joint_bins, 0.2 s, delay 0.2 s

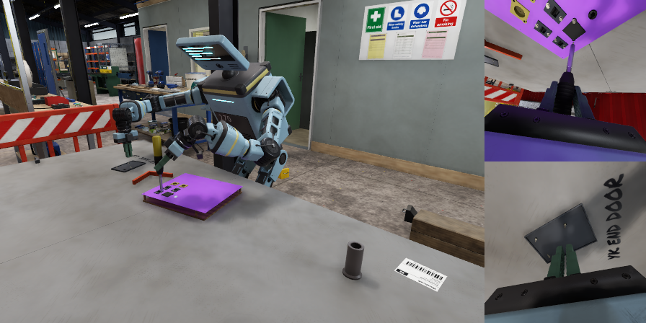R joints 106 44 -80 83 -96 87 124, 583 -280 64, -1 8 -100, -100 -6 0, 6. L joints 79 32 -28 88 62 -74 -16, 679 215 154, 53 -49 -70, 68 73 0, 30. Torso joints 370. Base. Camera 1184 1174 523, -66 -68 -32, -71 70 0

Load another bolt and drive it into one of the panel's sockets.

125 128 126 127 123 126 143 19 128 128 128 128 128 128 128 1 128 128 128 128
